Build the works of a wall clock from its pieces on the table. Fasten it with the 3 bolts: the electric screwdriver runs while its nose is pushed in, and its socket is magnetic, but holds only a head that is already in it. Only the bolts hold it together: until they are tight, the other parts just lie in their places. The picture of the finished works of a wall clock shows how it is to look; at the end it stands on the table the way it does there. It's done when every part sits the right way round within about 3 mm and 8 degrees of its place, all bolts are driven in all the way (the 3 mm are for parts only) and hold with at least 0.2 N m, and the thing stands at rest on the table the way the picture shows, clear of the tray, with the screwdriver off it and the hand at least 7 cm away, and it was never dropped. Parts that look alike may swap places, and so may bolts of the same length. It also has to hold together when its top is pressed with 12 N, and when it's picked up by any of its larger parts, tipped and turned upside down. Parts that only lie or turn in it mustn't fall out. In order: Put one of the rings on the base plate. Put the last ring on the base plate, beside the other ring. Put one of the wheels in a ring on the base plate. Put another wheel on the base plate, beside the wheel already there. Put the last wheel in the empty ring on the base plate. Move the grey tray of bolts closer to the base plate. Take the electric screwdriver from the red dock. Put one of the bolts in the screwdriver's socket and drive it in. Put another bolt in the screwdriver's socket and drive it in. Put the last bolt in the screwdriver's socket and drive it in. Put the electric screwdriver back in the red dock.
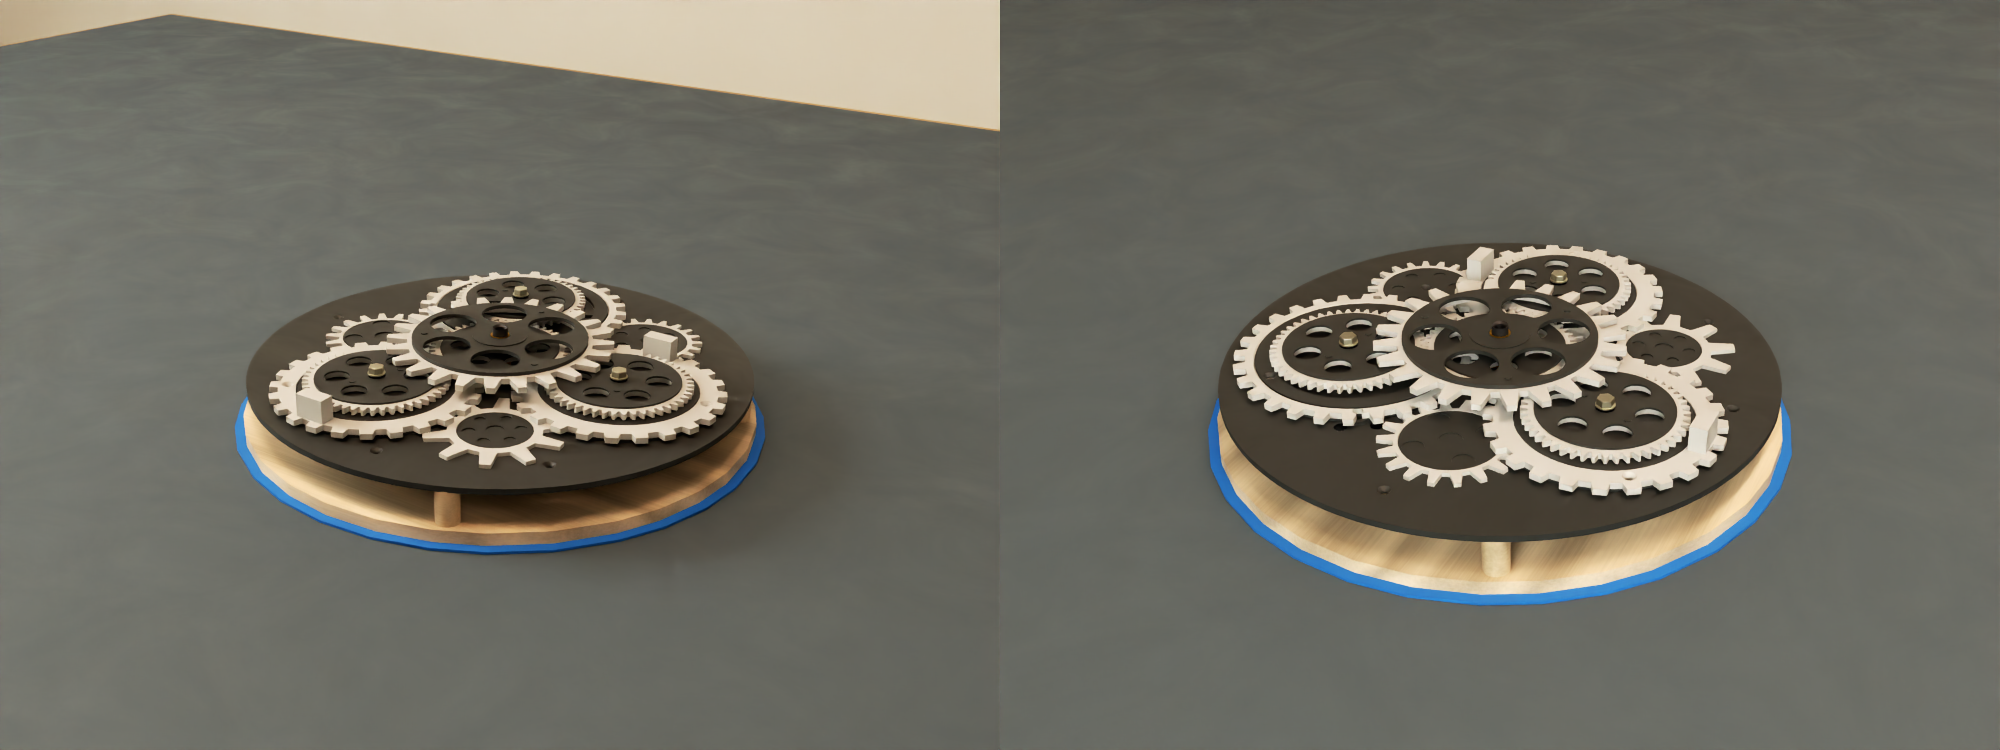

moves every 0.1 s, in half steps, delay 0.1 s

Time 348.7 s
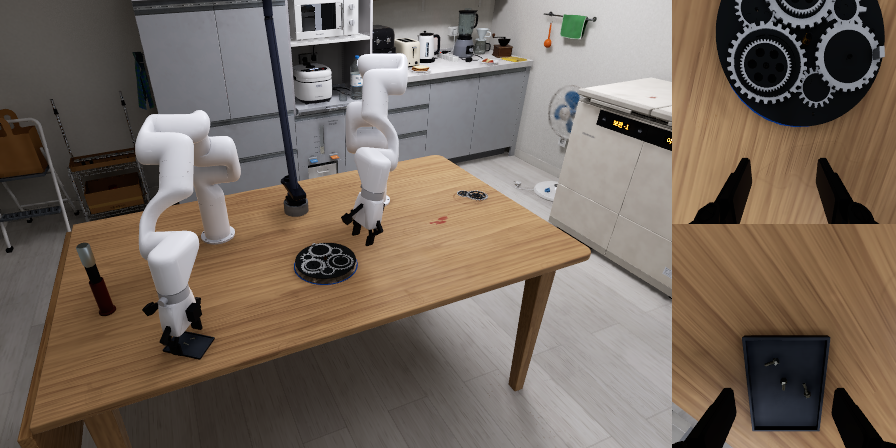C531 R395719462500600500527500596089e390602552 L520707570481598496436491576064e533583653

L575500576512462501500
L575502576510464501500
L575504576510464501500
L576504574513462499500
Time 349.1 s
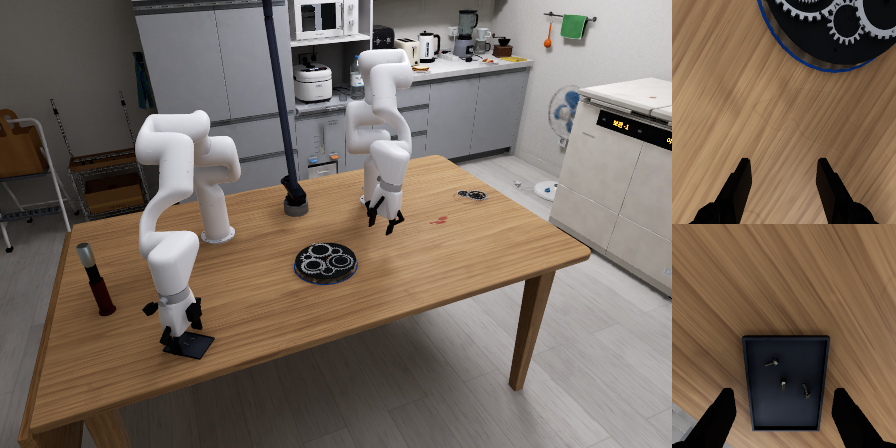C531 R395719462500600500527500596089e390602552 L536707587481598498418485555064e535582666

L574502571513462499500
L576504574513462499500
L578504574512464501500
L576504574511464499500
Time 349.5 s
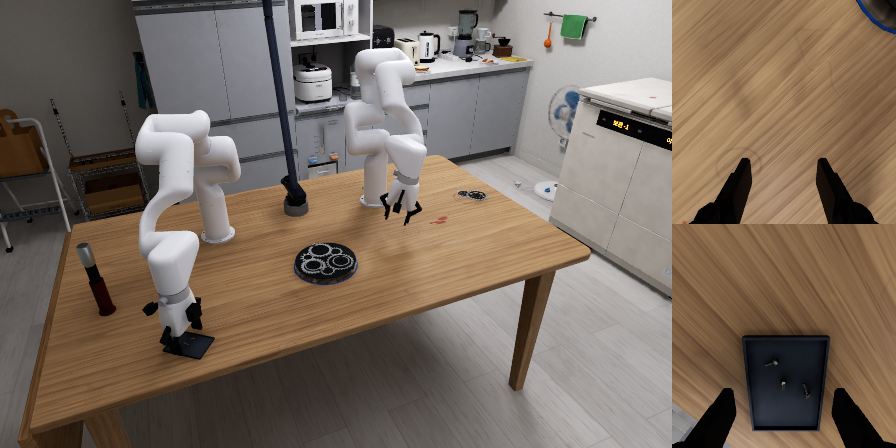C531 R395719462500600500527500596089e390602552 L552708602480598501406481528064e533583678

L577502576511464499500
L577504578513462497500
L579502577513462497500
L577502576513464497500
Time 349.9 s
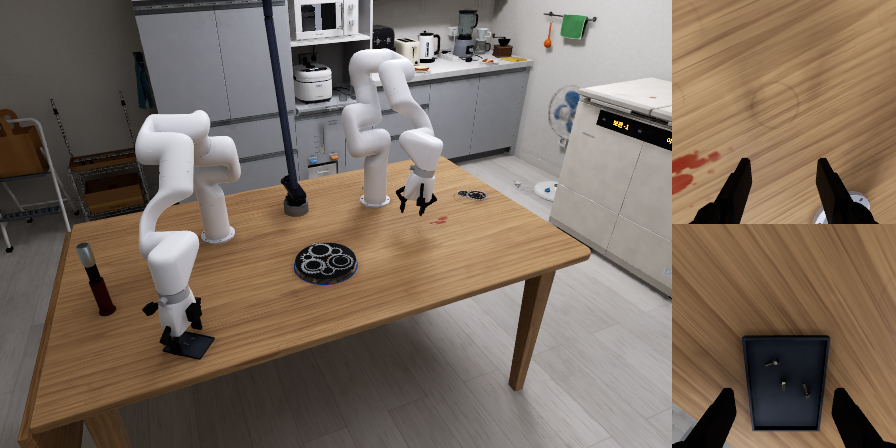C531 R395719462500600500527500596089e390602552 L568709618480598503402480501064e528584682

L582500575511464497500
L580500575513462497500
L579500577514462495500
L577500576514464495500
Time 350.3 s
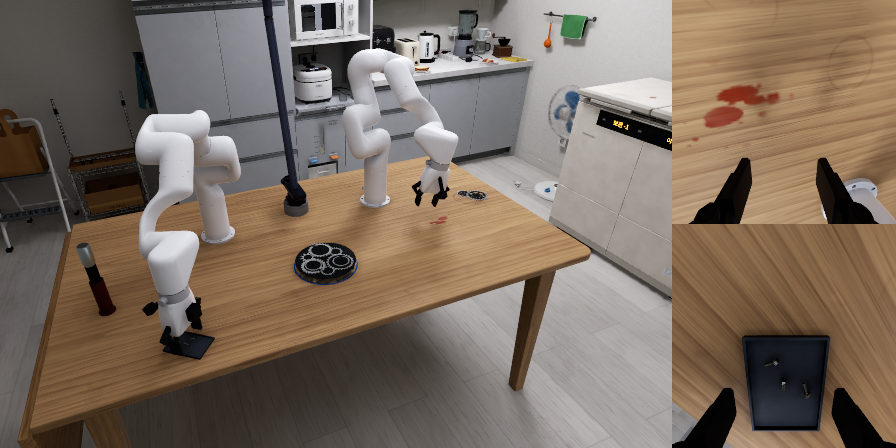C531 R395719462500600500527500596089e390602552 L584709635480598505406482472064e527584679

L581500577512464495500
L583502571512464495500
L584504572514462495500
L580504573513462497500
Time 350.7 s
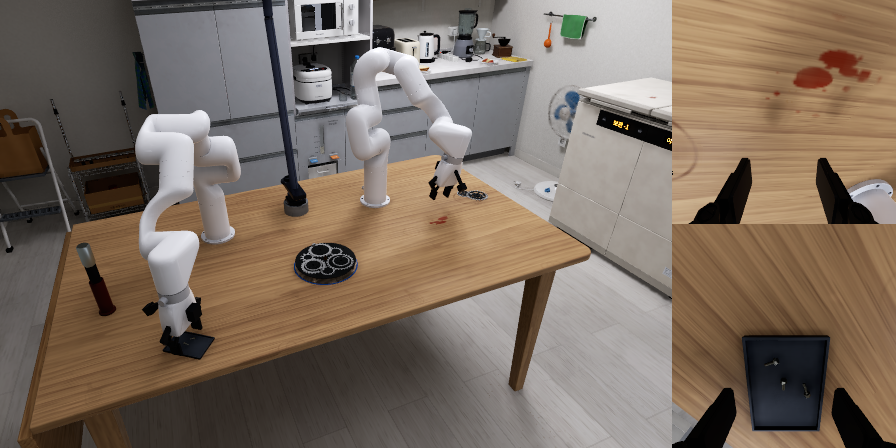C531 R395719462500600500527500596089e390602552 L600709650481598507416487447064e533582673

L581502577511462497500
L580500575511464497500
L578500574511466497500
L570506566511468497500
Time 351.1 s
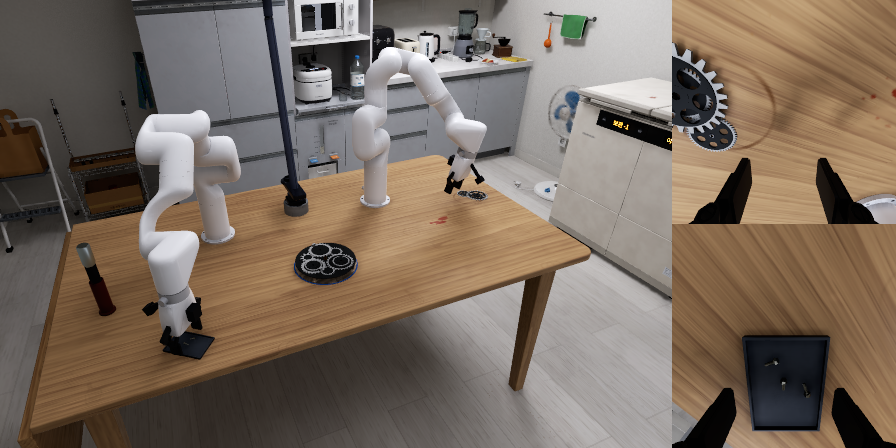C531 R395719462500600500527500596089e390602552 L617710666479597510434494425064e546583665

L563514558511470497500
L547522543509478498500
L533528531505484497500
L514530516
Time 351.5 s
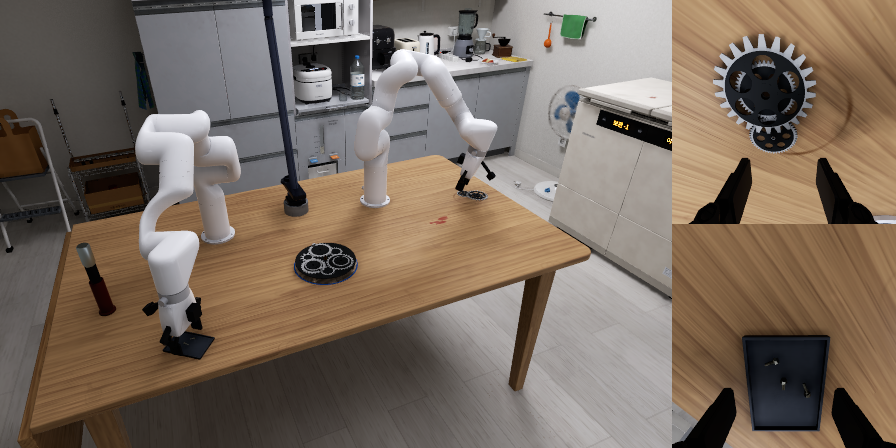C531 R395719462500600500527500596089e390602552 L628713678478597512450499414064e559586659

L503524505
L499512502
hold
L501500498
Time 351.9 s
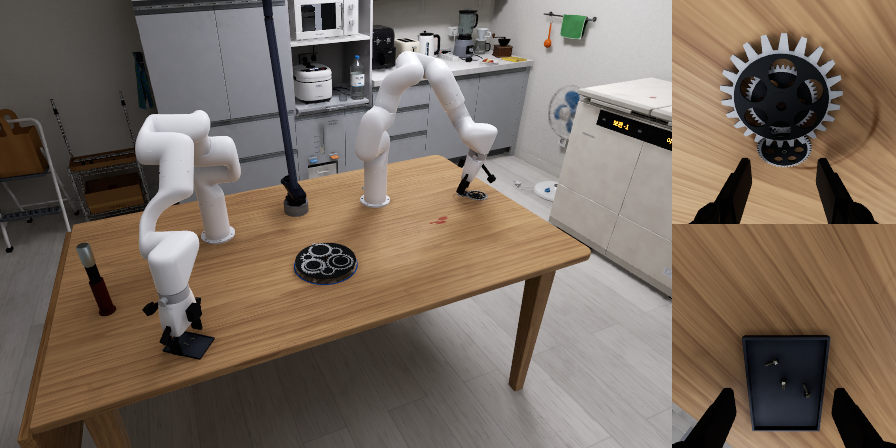C531 R395719462500600500527500596089e390602552 L629717679479597512451500413064e564588657

hold
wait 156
L500502500
L498508501
L498512501
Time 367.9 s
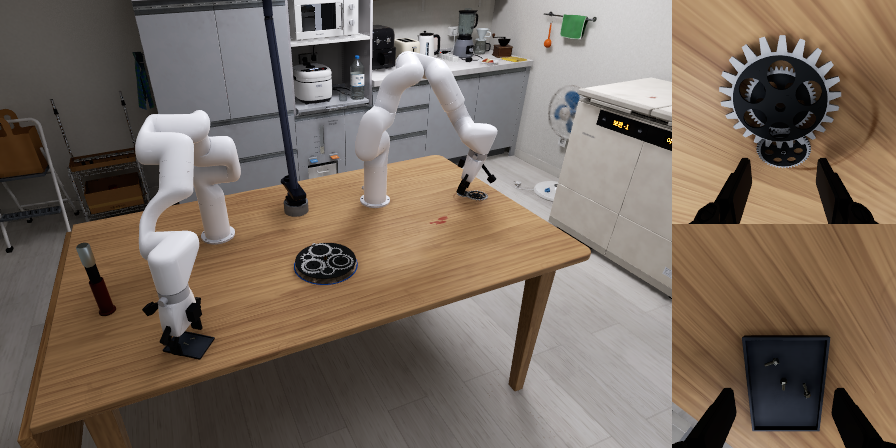C531 R395719462500600500527500596089e390602552 L630717679479597512451500413064e564588657

L498514501
L500514500
L499516502
L500514500
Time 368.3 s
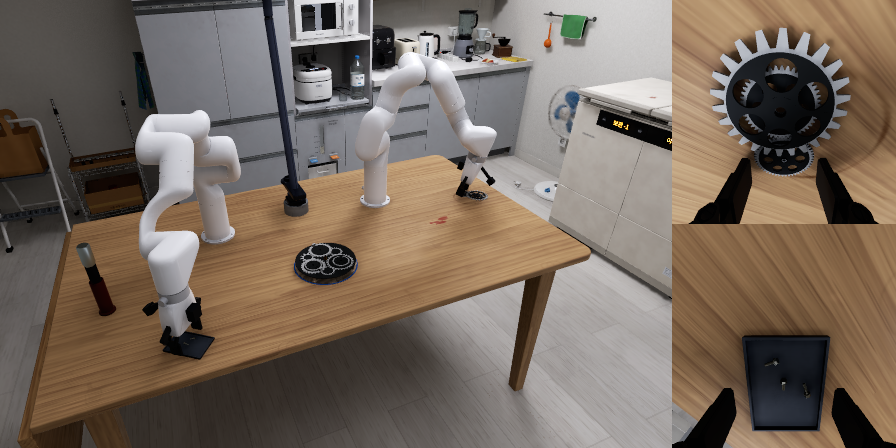C531 R395719462500600500527500596089e390602552 L629720679479597512451500413064e566589656

L498516499
hold
L499514498
L499512498501498502497
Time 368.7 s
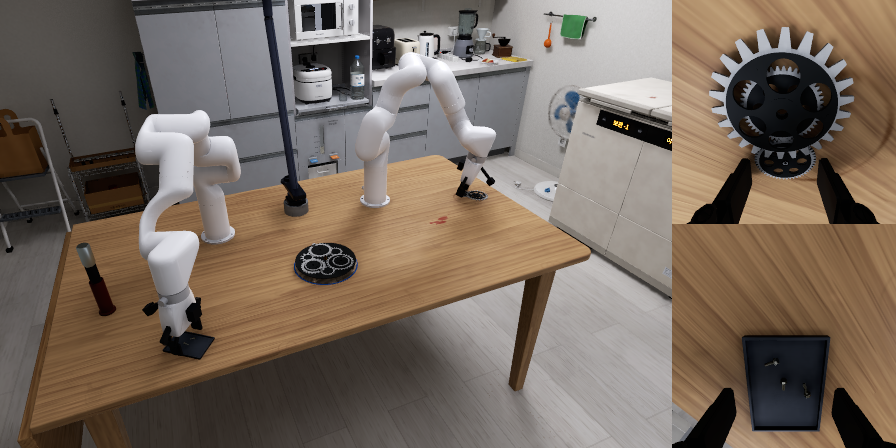C531 R395719462500600500527500596089e390602552 L629721680479597511451500413066e566590656

hold
L499512498502500501487
hold
L498512499
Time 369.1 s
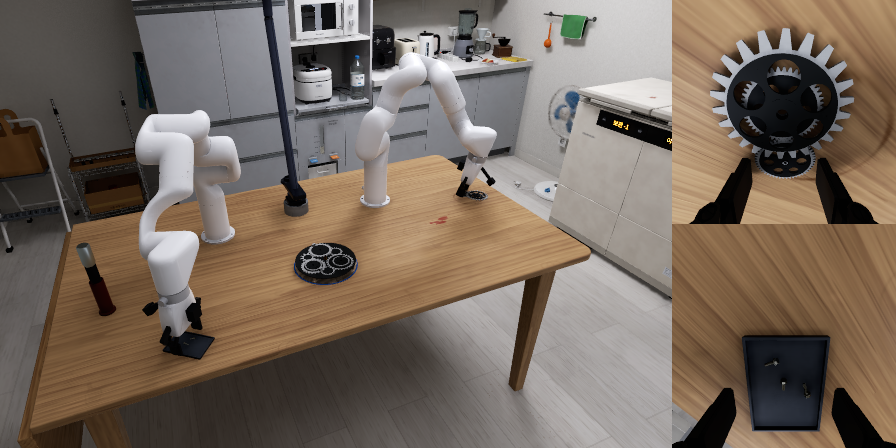C531 R395719462500600500527500596089e390602552 L629720679479597512452500412063e566590656

L498512501
hold
L498512501
L498512501499500502494
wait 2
L498510501
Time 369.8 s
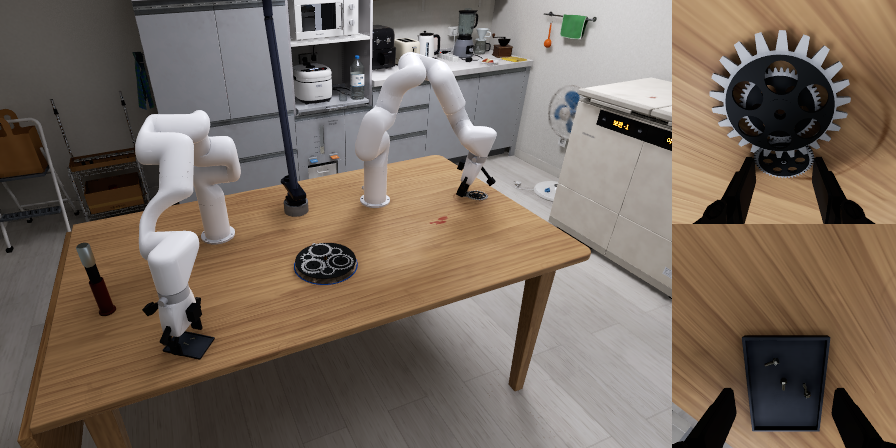C531 R395719462500600500527500596089e390602552 L629720679479597512451500413057e566589656

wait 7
L498500501
L498488499
L500478500
L502474499
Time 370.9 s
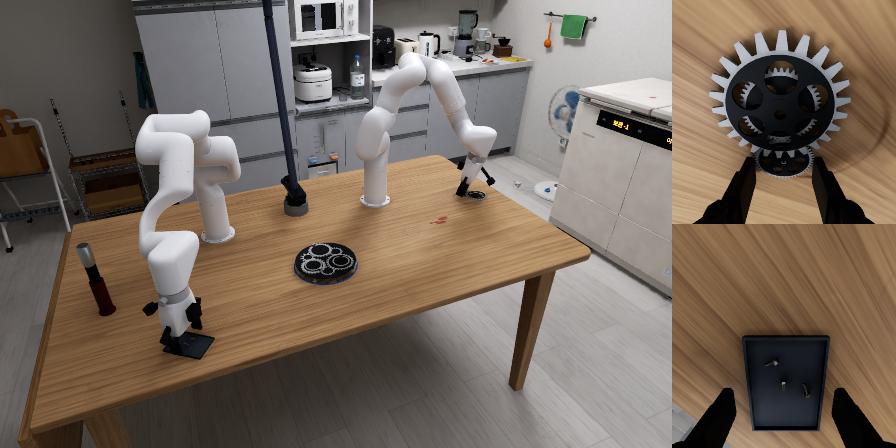C531 R395719462500600500527500596089e390602552 L629719679478597512451499413056e566589656

L498484499
hold
hold
hold
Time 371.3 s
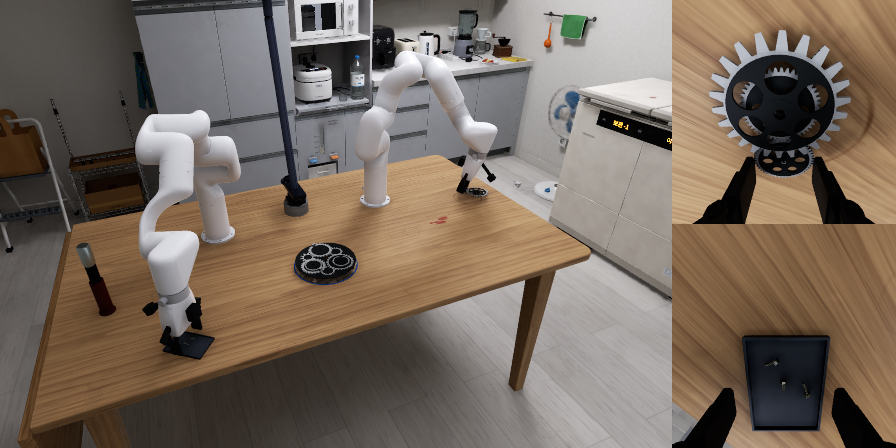C531 R395719462500600500527500596089e390602552 L629716679478597512451500413056e563588658

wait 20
L500496500
L500480500
L495466497
L476458481501502498500
L450462464500506500500
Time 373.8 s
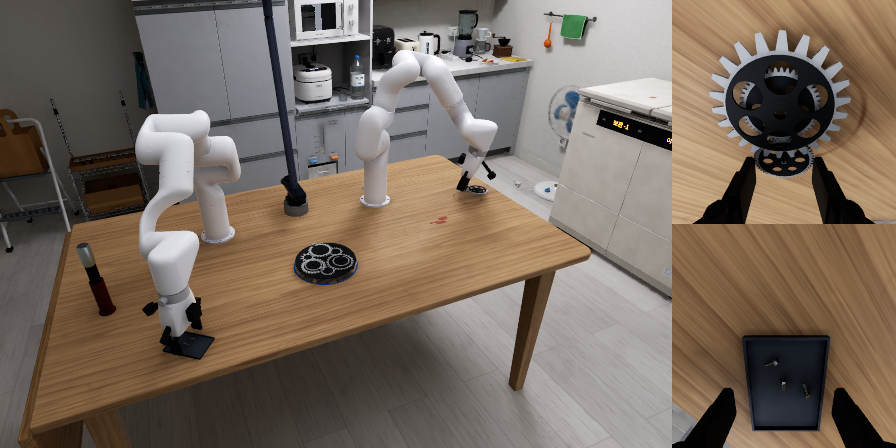C531 R395719462500600500527500596089e390602552 L629712679479597511451500413056e560587659

L431468447500510500500
L416478441499512502500
L413482436500514500500
L411482437500514500500
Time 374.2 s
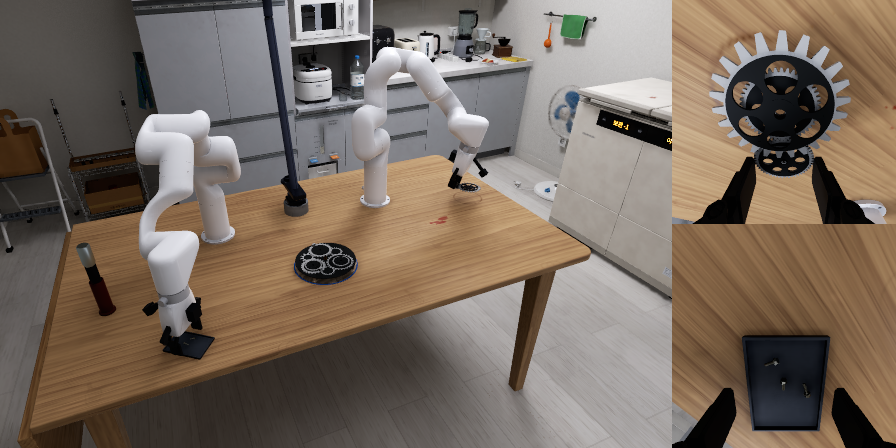C531 R396719462500600500527500596089e390602552 L615705669480597513446500416056e543582668

L413482436500512500500
L413480436499512502500
L414480434499512502500
L413480431499512502500
